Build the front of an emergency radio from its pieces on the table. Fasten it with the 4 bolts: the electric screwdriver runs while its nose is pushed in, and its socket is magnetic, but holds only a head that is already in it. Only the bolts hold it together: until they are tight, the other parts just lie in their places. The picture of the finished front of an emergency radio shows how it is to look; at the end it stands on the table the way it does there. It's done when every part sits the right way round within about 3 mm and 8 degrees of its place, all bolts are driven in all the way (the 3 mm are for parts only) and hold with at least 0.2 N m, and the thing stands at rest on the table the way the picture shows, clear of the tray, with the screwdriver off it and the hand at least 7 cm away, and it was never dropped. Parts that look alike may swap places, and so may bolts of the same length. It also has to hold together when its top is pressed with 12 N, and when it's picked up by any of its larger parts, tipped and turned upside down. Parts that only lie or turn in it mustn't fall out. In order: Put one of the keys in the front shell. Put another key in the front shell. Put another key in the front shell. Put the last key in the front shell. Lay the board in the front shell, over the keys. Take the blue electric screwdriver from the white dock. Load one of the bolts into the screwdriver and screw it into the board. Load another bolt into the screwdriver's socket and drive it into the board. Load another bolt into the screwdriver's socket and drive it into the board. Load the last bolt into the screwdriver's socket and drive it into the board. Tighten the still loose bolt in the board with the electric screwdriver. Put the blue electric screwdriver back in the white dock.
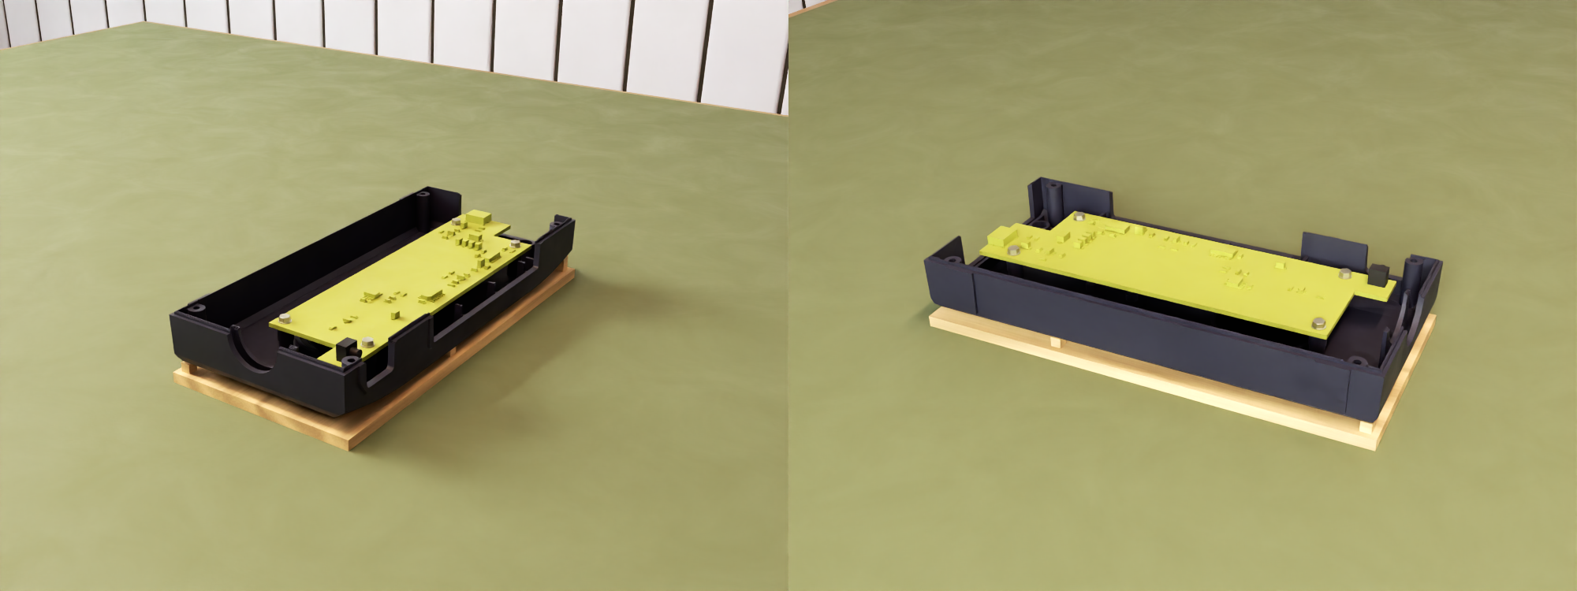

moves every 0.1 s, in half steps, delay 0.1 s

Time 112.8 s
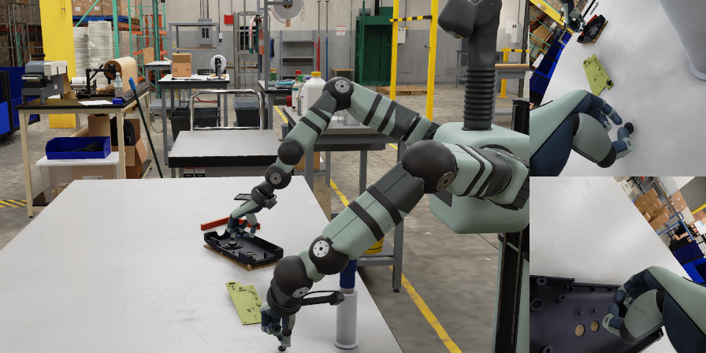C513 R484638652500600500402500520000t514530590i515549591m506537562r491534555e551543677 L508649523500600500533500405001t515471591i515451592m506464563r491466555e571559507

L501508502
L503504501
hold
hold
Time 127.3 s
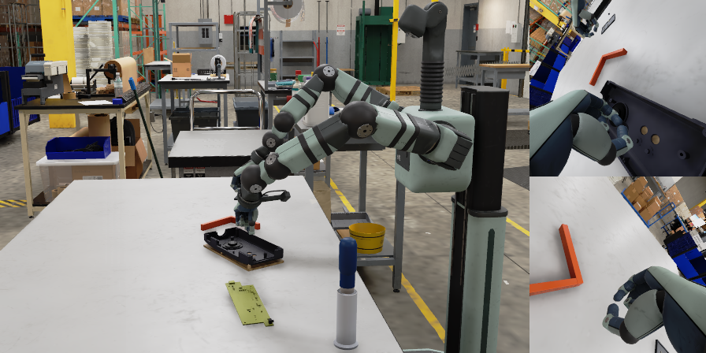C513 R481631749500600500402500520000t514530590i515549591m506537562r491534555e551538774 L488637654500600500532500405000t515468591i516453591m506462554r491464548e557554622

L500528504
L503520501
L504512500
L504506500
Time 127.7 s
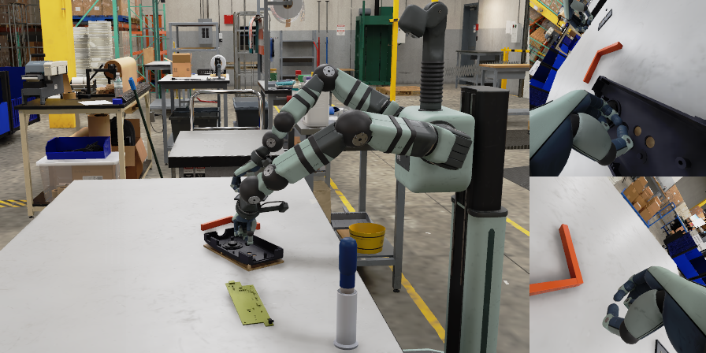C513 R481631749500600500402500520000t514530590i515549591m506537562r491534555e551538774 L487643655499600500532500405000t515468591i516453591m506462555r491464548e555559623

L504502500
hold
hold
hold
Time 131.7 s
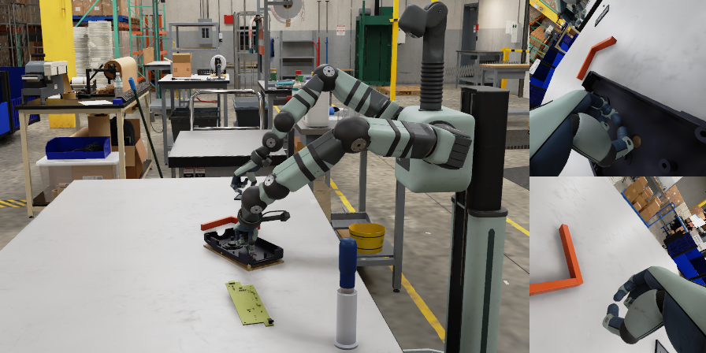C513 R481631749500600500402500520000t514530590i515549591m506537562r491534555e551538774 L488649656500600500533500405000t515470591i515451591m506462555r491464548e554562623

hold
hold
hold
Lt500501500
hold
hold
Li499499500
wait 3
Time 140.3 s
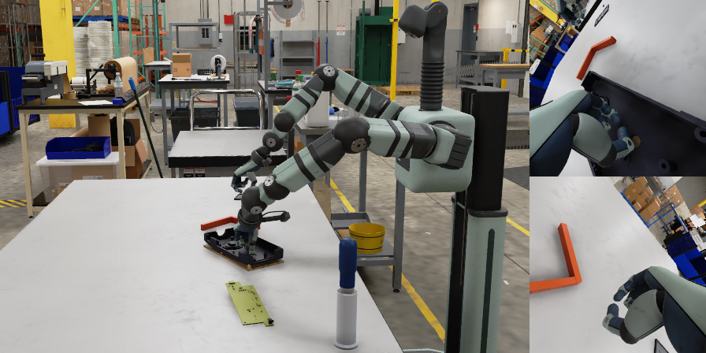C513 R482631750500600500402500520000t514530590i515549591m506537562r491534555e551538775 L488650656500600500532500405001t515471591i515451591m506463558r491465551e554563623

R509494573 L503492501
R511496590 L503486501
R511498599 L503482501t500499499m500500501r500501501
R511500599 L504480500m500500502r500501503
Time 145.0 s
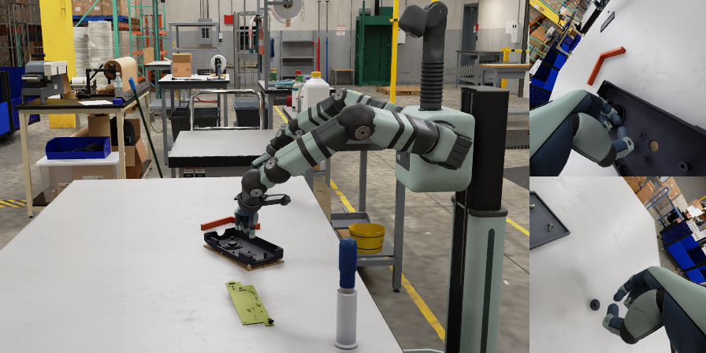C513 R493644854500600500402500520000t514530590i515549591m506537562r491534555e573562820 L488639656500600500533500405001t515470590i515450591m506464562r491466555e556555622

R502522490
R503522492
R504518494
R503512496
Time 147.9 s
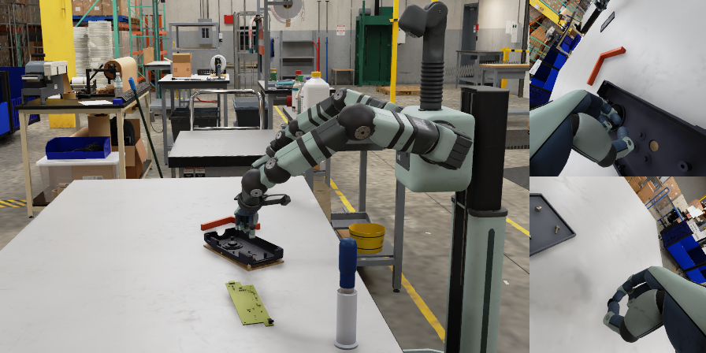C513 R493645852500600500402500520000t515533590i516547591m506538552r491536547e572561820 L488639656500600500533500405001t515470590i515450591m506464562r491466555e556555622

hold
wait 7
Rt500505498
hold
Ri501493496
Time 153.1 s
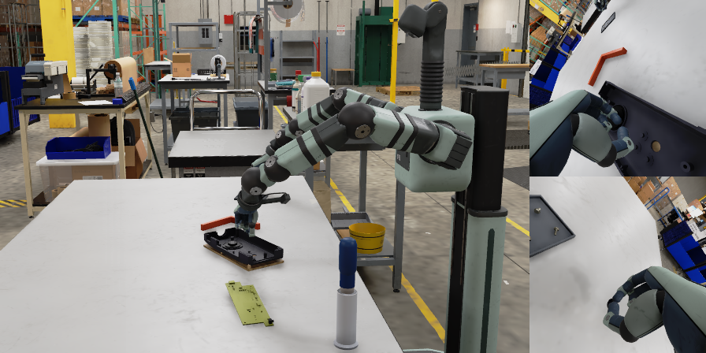C513 R493644852500600500402500520000t515532590i516546591m506538552r491536547e573561820 L488637656500600500532500405001t515470590i515450591m506464562r491466555e556554622

R504468498 L504432498
R504470498 L504414500
R504478498e505498502 L504408500
L506416499
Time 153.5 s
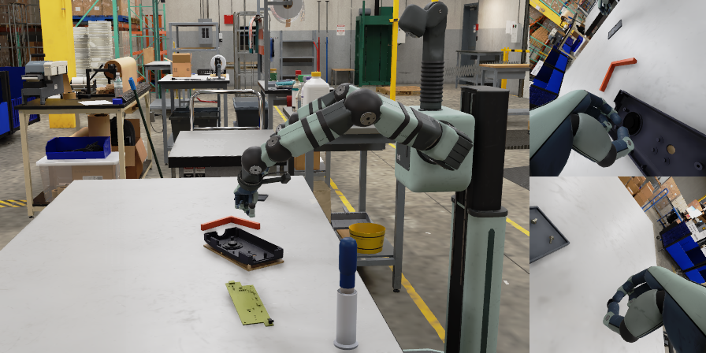C513 R493638852500600500402500520000t515532590i516546591m506538552r491536547e574557820 L488621656499600500533500405001t515470590i515450591m506464562r491466555e560546622

L506434499
L504454498
R501496497 L501474497
L500488500
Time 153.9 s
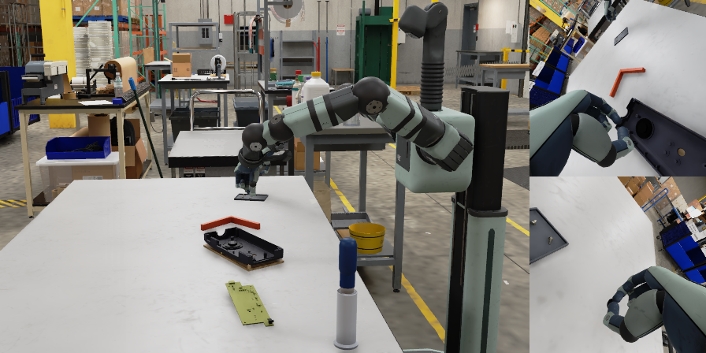C513 R493638852500600500402500520000t515532590i516546591m506538552r491536547e575557820 L489609656499600500533500405001t515470590i515450591m506464562r491466555e564540622

L502496499
hold
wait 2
B500501501
Rt500505498 B503507505
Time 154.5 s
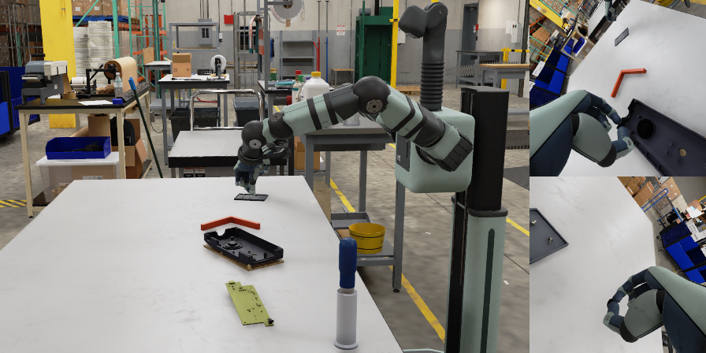C513 R493638852500600500402500520000t515532590i516546591m506538552r491536547e575557820 L489608656500600500532500405001t515470590i515450591m506464562r491466555e564539622

B506517512
B510528520
B513538528
B516547534
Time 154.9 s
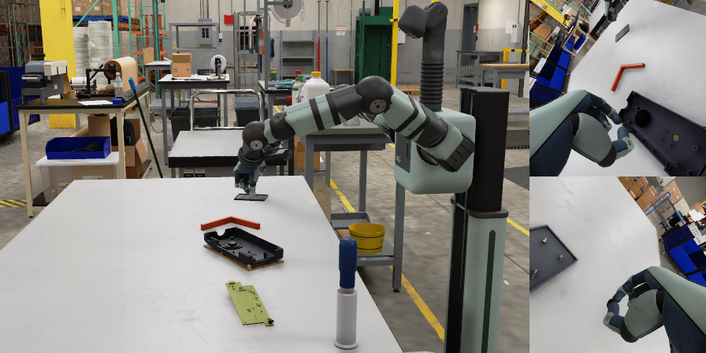C513 R487638841500600499401500516000t514532590i516546591m506538552r491536547e569557811 L489608645500600500536500407001t515470590i515450591m506464562r491466555e565539613

B518554539
B520558542
B521561545
L503498501 B521563546
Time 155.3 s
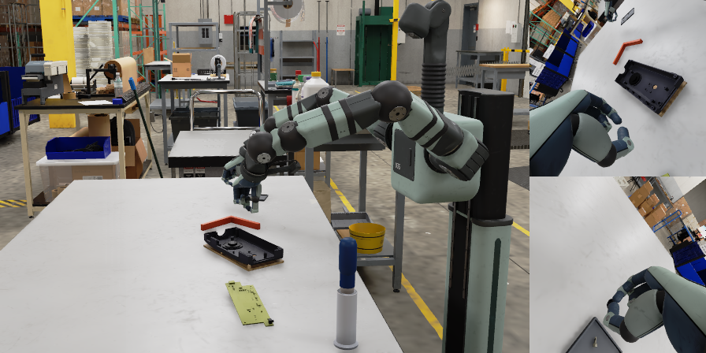C513 R467638800500600500400500505000t514532590i516546591m506538552r491536547e552557780 L491608605500600500546500411001t515470590i515450591m506464562r491466555e570539583

B520562545
B520560544
B519556541
B517549536
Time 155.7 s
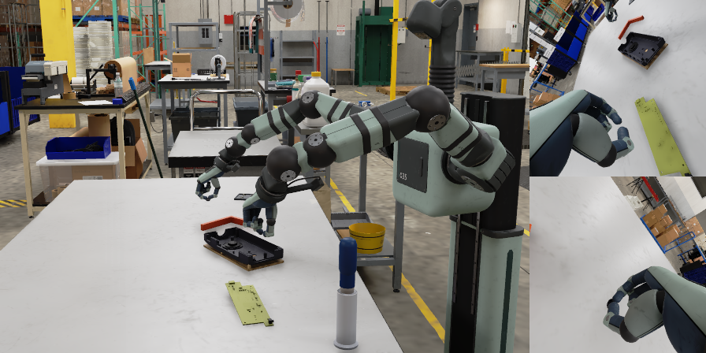C513 R449637749500600500400500492000t514532590i516546591m506538552r491536547e537557741 L500608559500600500558500418001t515470590i515450591m506464562r491466555e582539548

B514540530
B511531523
B507521515
B503510507
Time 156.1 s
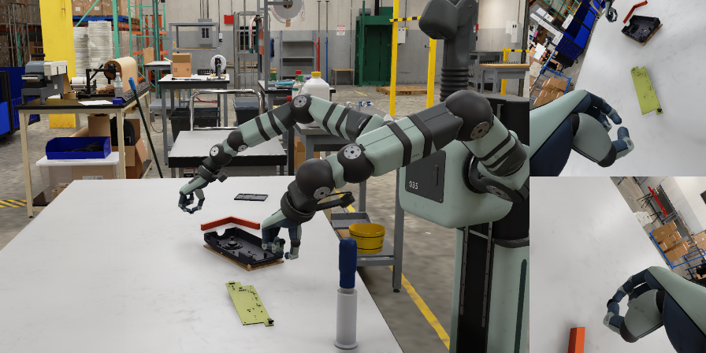C513 R442637712500600500402500482000t514532590i516546591m506538552r491536547e530557714 L510608528500600500565501424001t515470590i515450591m506464562r491466555e592539526

hold
hold
hold
hold
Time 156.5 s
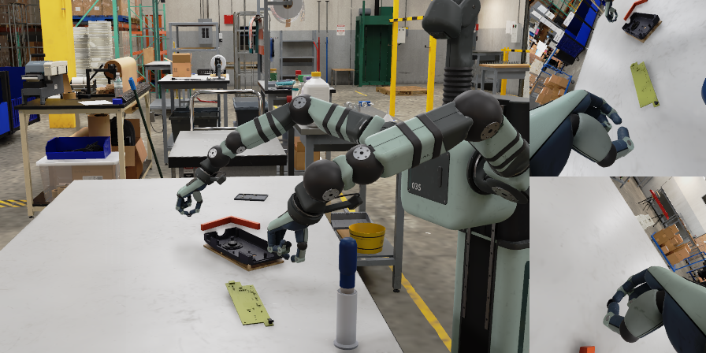C513 R441638709500600500402500481000t514532590i516546591m506538552r491536547e529557710 L511608525500600500566500425001t515470590i515450591m506464562r491466555e594539523

hold
hold
hold
hold
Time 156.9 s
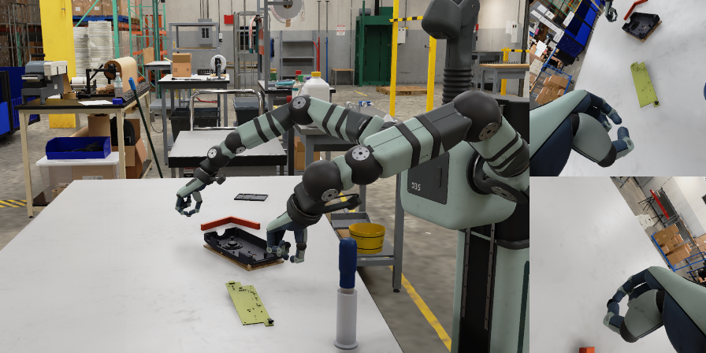C513 R441637708500600500402500481000t514532590i516546591m506538552r491536547e529557710 L511608525500600500566500425001t515470590i515450591m506464562r491466555e593539523

hold
hold
hold
hold
hold
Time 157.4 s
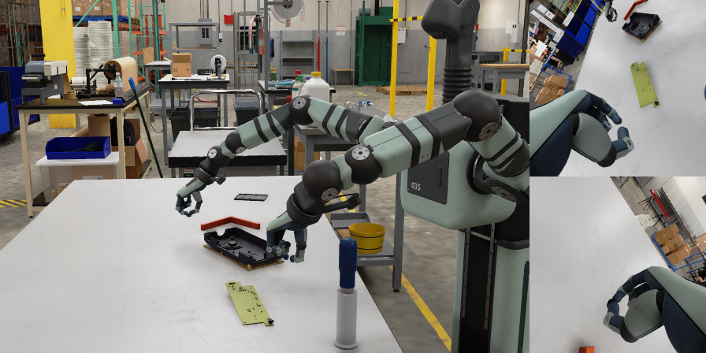C513 R441638708500600500402500481000t514532590i516546591m506538552r491536547e529557710 L511608525500600500566500425001t515470590i515450591m506464562r491466555e593539523

Rt500504498i501494496
R505496497t500504499i501495497
R510494493500496500500t500503499
R514492487500494500500m500500501
R521490479500490500500
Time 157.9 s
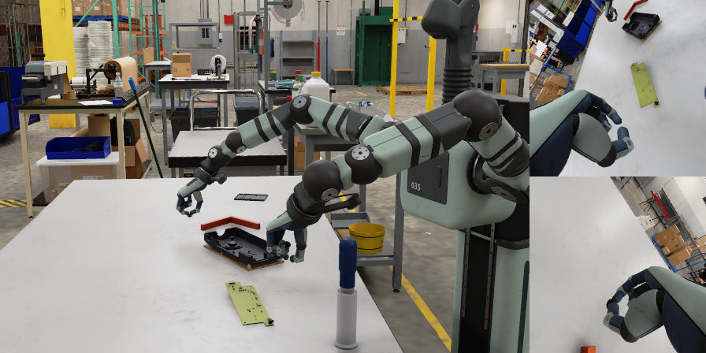C513 R442637708500600500402500479000t514532591i516546591m506538552r491536547e529557710 L511608525500600500566500425001t515470590i515450591m506464562r491466555e593539523

R528486471500486500500i500497498r500500501
R537484462500480500500
R544484454500476500500m500500501
R549486449500474500500
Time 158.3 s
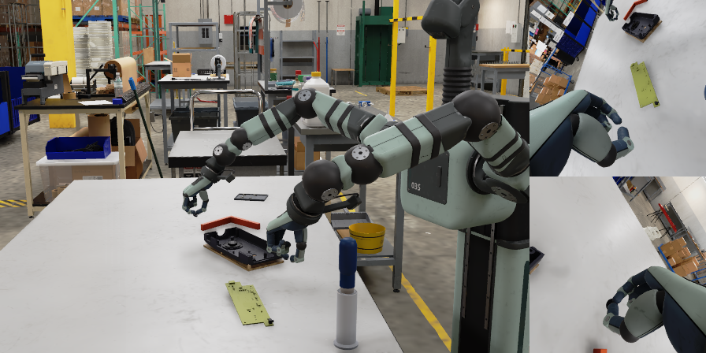C513 R448635700500600500405500468000t514531591i516544590m506538553r491536548e532553712 L511608525500600500566500425001t515470590i515450591m506464562r491466555e593539523

R549488449500474500500
R548490448500472500500i500499500
R548492448500472500500
R550494447500472500500m500499501
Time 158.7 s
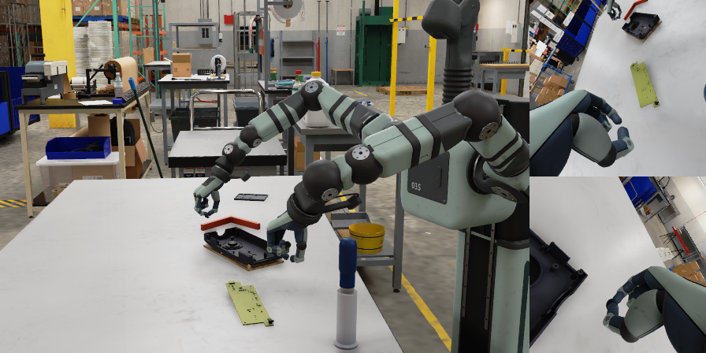C513 R458633689500600500414500449000t514531591i516545590m506538554r491536548e537547715 L511608525500600500566500425001t515470590i515450591m506464562r491466555e593539523

R551494446500472500500t501505497i500498499
R551494449500472500500e508490503
R549496449499472498500
R548498448499474498500
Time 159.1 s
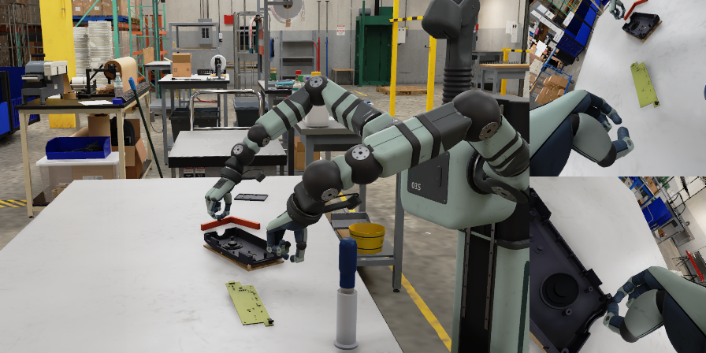C513 R468632678500600500426500432000t514532591i516545591m506537555r491536548e540544715 L511608525500600500566500425001t515470590i515450591m506464562r491466555e593539523

R549498445500474500500
R551500444500472500500
R551502446500472500500
R550504447500472500500
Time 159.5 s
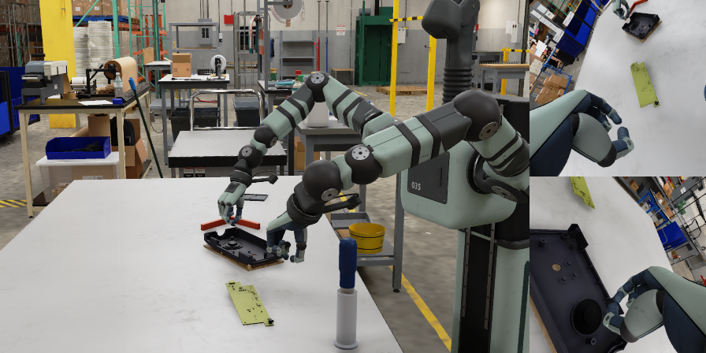C513 R478633666500600500441500419000t514532591i516545591m506537555r491536548e541541714 L511608525500600500566500425001t515470590i515450591m506464562r491466555e593539523

R550508447500472500500e490500489
R549512449500474500500i500498499
R543514452498476501500
R534522461499480498500
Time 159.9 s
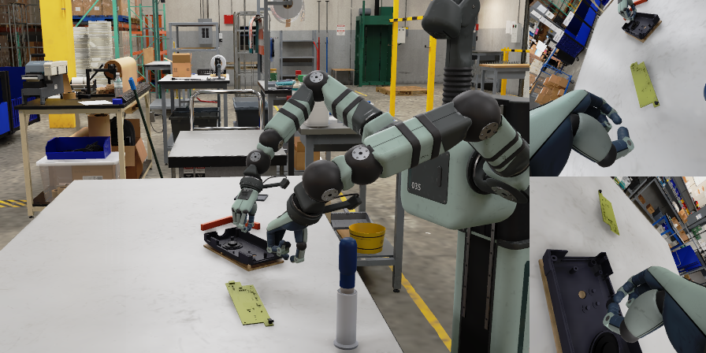C513 R488635655500600500459500409000t514532591i516545591m506537555r491536548e539540712 L511608525500600500566500425001t515470590i515450591m506464562r491466555e593539523

R526528472499486498500
R516532483500492500500
R508530494
R502522499i500498500
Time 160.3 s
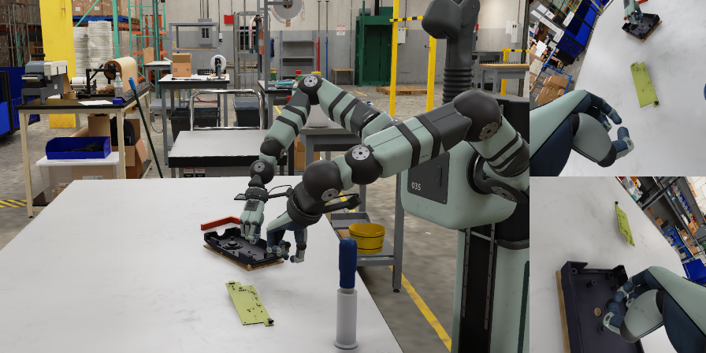C513 R492641650500600500467500405000t514532591i516546591m506537555r491536548e535542708 L511608525500600500566500425001t515470590i515450591m506464562r491466555e593539523

R501516502498500501500
R501508502
R501504502
Ri501496498
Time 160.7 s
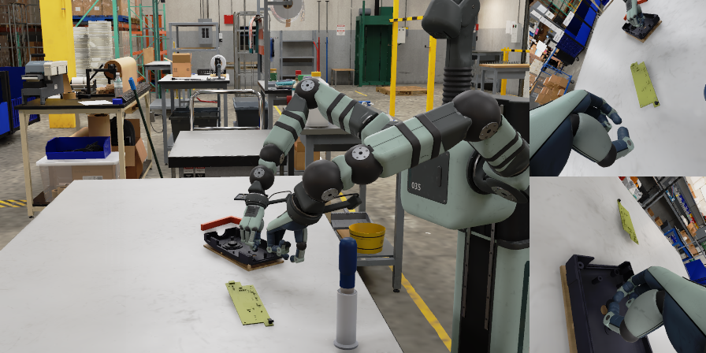C513 R492645650500600499467499405000t514532590i515546592m506537555r491536548e533545708 L511608525500600500566500425001t515470590i515450591m506464562r491466555e593539523

hold
hold
hold
hold
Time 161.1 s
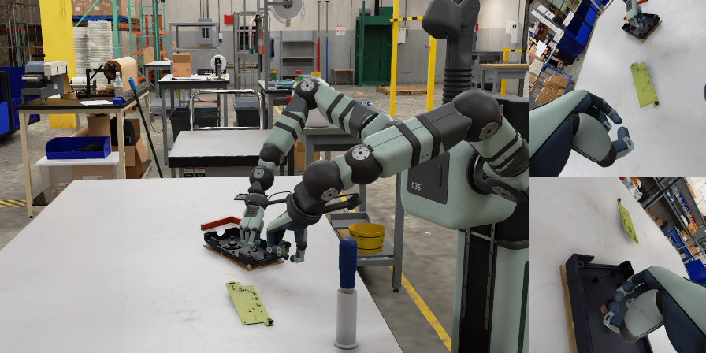C513 R492645650500600499467499405000t514532590i516546592m506537555r491536548e533545708 L511608525500600500566500425001t515470590i515450591m506464562r491466555e593539523

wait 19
R503502501
R499508503
R499514503
R501514502
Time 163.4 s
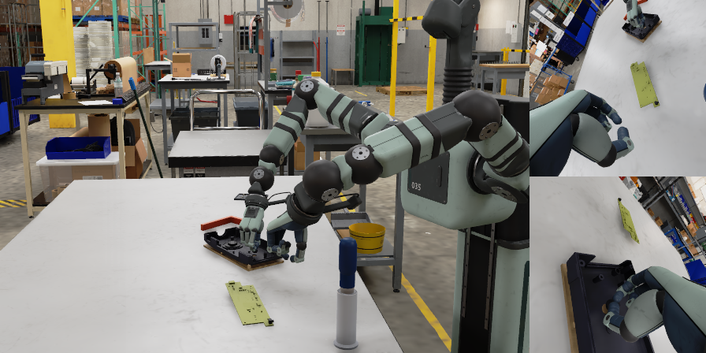C513 R492646650500600499467499405000t514532590i516546592m506537555r491536548e533546708 L511608525500600500566500425001t515470590i515450591m506464562r491466555e593539523

R502510499
R502506499t500503499
Rt500501499i500499499
R503502501t500499500i500501500
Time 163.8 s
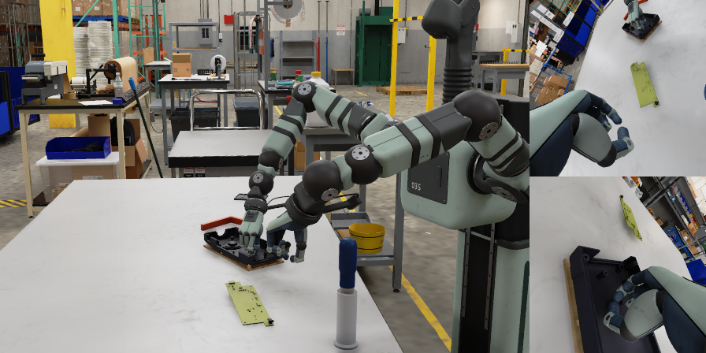C513 R492648650500600499468499405000t514532590i516546592m506537555r491536548e531548708 L511608525500600500566500425001t515470590i515450591m506464562r491466555e593539523

hold
Rt500499500
Rt500498500i500502500
R502500499t500498500i499503500
R502502499m500500504r500499504
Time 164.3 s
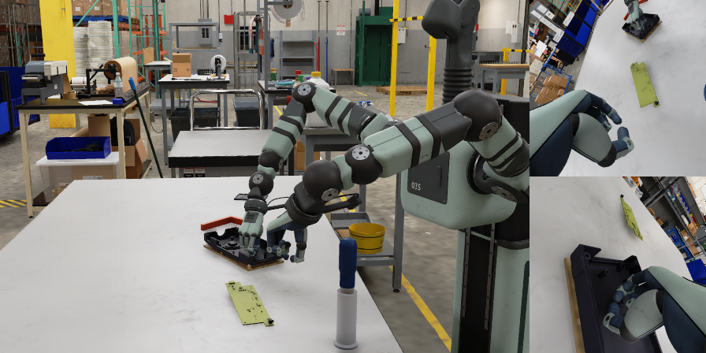C513 R492649650500600499468499405000t514531590i516547592m506537555r491536548e531548708 L511608525500600500566500425001t515470590i515450591m506464562r491466555e593539523

R503502501m500500505
Rm500500505r500499505
R503500501m500499503r500499503
Rm500500502
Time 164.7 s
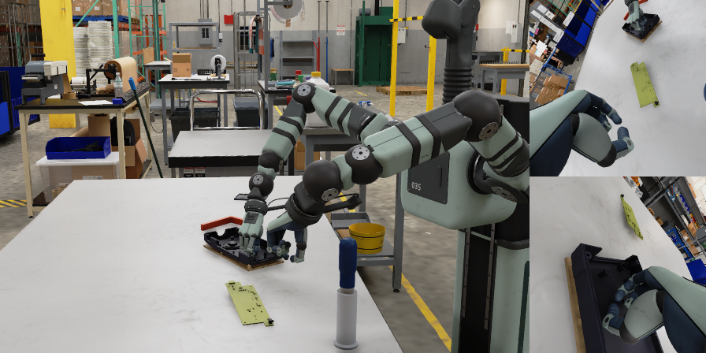C513 R492649650500600499467499405001t514530590i515550592m506537559r491535552e531548708 L511608525500600500566500425001t515470590i515450591m506464562r491466555e593539523

hold
hold
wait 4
Ri500500501
hold
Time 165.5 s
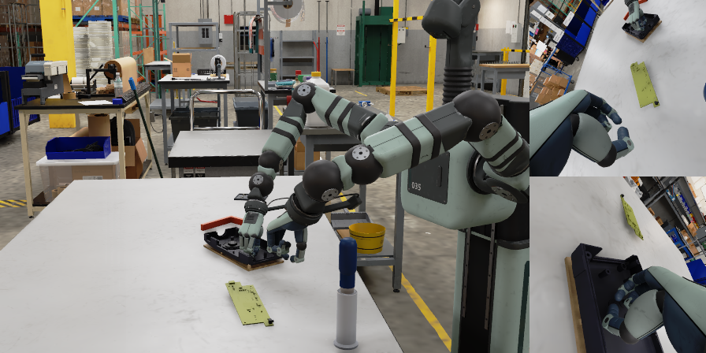C513 R492650650500600499467499405001t514530590i515550591m506537561r491534554e531548708 L511608525500600500566500425001t515470590i515450591m506464562r491466555e593539523

hold
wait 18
Ri500501500
hold
hold
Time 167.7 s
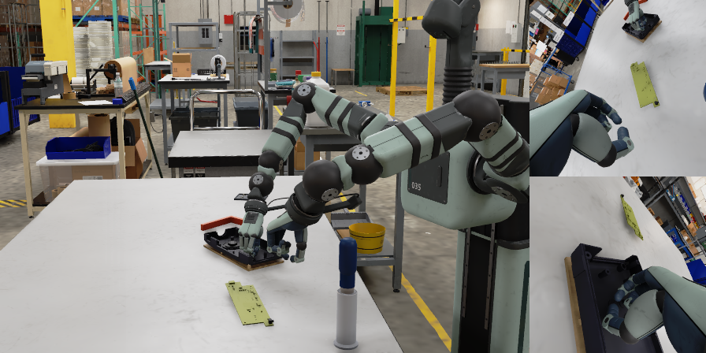C513 R492649650500600499467499405001t514529590i515549592m506537561r491534554e531548708 L511608525500600500566500425001t515470590i515450591m506464562r491466555e593539523

hold
hold
Rt501500500i500500501
hold
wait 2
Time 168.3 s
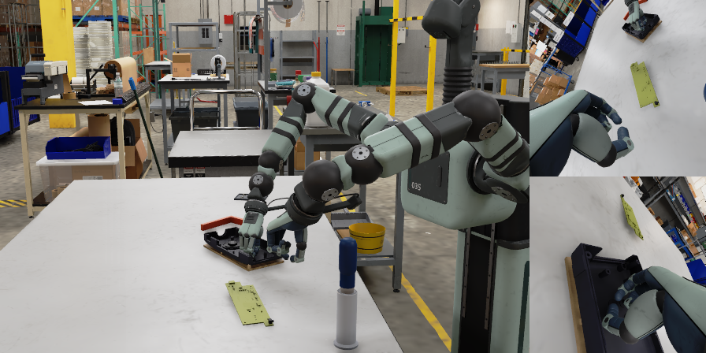C513 R492649650500600499467499405001t515530590i515550592m506537561r491534554e531548708 L511608525500600500566500425001t515470590i515450591m506464562r491466555e593539523

hold
hold
hold
Ri499500501
hold
hold
hold
hold
Ri500501501
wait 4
Ri499501500
hold
hold
hold
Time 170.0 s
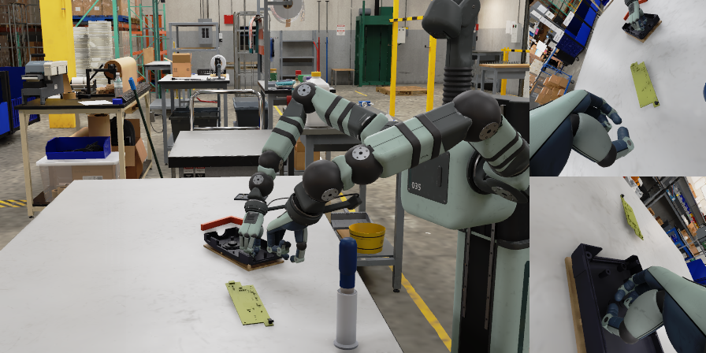C513 R492650650500600499468499405001t515529590i515550591m506537561r491534554e531548708 L511608525500600500566500425001t515470590i515450591m506464562r491466555e593539523

hold
hold
hold
hold
Ri500501501
hold
hold
hold
hold
Ri499500501
hold
hold
hold
hold
hold
hold
hold
Ri500501501
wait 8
Ri499501501
R503498501
R503494501
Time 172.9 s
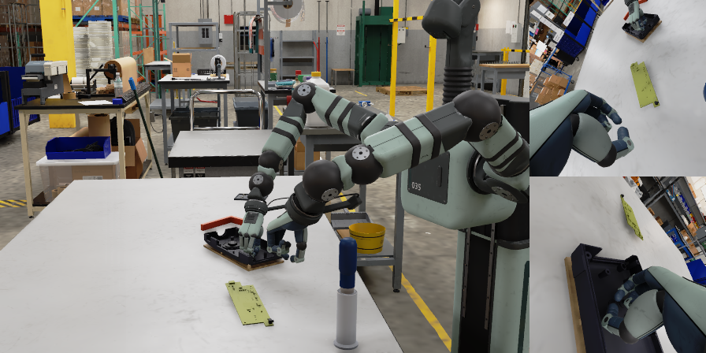C513 R492649650500600499468499405001t515530590i515549592m506537561r491534554e531548708 L511608525500600500566500425001t515470590i515450591m506464562r491466555e593539523

R500488500
R500476500r500500501
R502464499i500499499
R504456498m500500501r500500501
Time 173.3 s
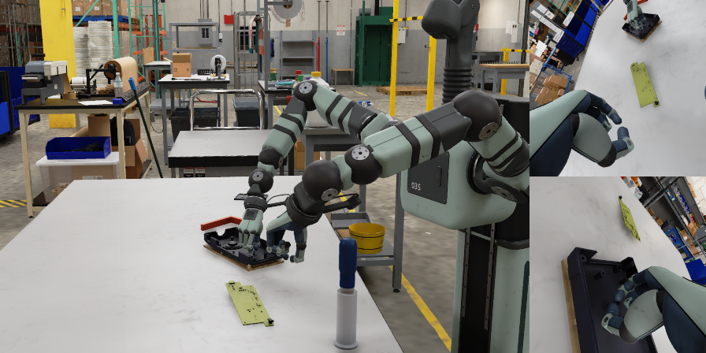C513 R491646651500600499467500405001t515530590i515550593m506537561r491534554e532547708 L511608525500600500566500425001t515470590i515450591m506464562r491466555e593539523

R502460499r500500501
R503470501502500499500
R503480501
Re502502504
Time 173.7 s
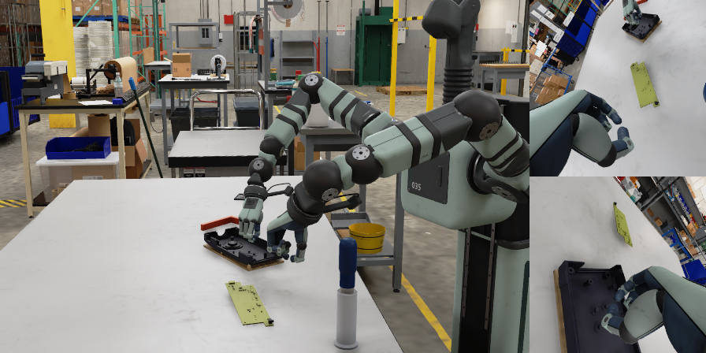C513 R492638650500600500468500405001t515530590i515550592m506537562r491534555e536541708 L511608525500600500566500425001t515470590i515450591m506464562r491466555e593539523

hold
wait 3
Rt500499501i500501501
Rt500494506i499508508m499500509
Rt499481513i500522513m498507525
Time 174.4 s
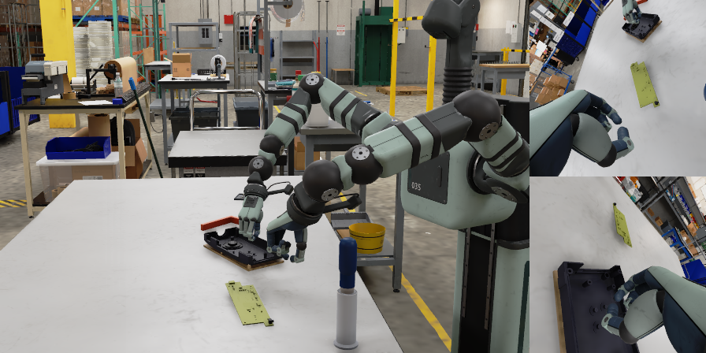C513 R492638650500600500468500405001t515529590i515550592m506537562r491534555e536542709 L511608525500600500566500425001t515470590i515450591m506464562r491466555e593539523

Rt500471513i503533511m498532539
Rt499469508i504529505m499545535
Rt499476501i505516500m500545519
Rt498487498i503508498m502528504
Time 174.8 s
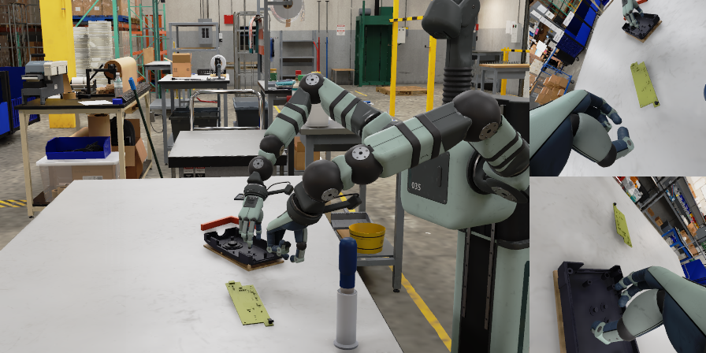C513 R492638650500600500468500405055t515503605i517581606m503560601r491534555e536542709 L511608525500600500566500425001t515470590i515450591m506464562r491466555e593539523

Rm502514499
Ri501503499
hold
Rt500499500
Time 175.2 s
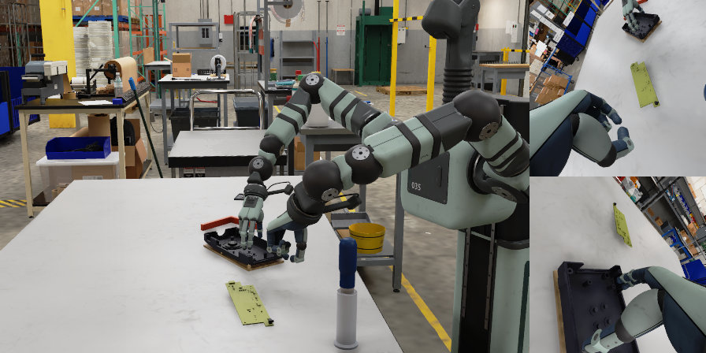C513 R492638650500600500468500405080t513490603i520589604m505589605r491534555e536542709 L511608525500600500566500425001t515470590i515450591m506464562r491466555e593539523

Rt500505501i500496501m500499500
R500496491501502502500i500494501m500495500
R501492479501508502500
R501486457501516502500m500495500
R501482437499524503500m500497500
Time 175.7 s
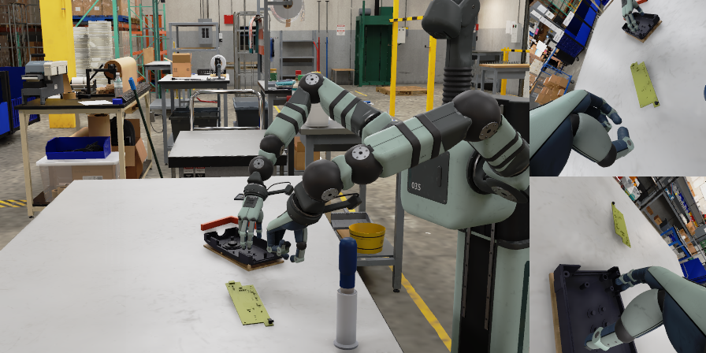C513 R491638649500600500465500406078t513495604i520584605m505586605r491534555e536541708 L511608525500600500566500425001t515470590i515450591m506464562r491466555e593539523

R500482418501530502500
R499482407502534504500
R499484402502536504500
R500488404502538504500
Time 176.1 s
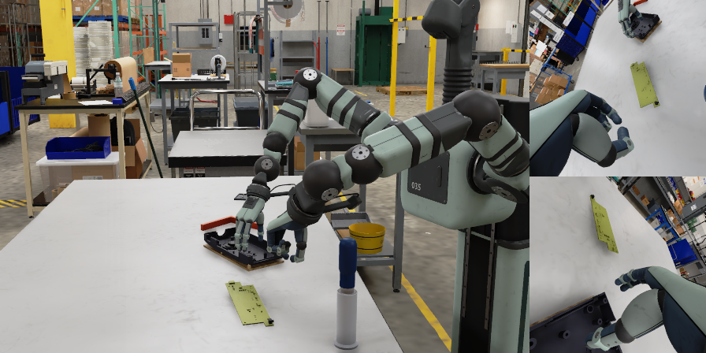C513 R490634632498600502446500416076t513495604i520583605m505583605r491534555e531536696 L511608525500600500566500425001t515470590i515450591m506464562r491466555e593539523

R500490400502538504500
R503492396501538502500
R505496395501538502500
R505500400502536504500
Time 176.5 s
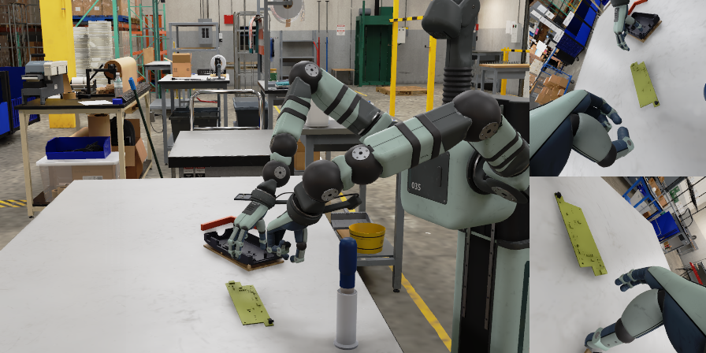C513 R490632611497600504425500434076t513495604i520583605m505583605r491534555e528532669 L511608525500600500566500425001t515470590i515450591m506464562r491466555e593539523

R503506405502536504500
R500510409502538504500
R496514415501536502500
R497514421501530502500
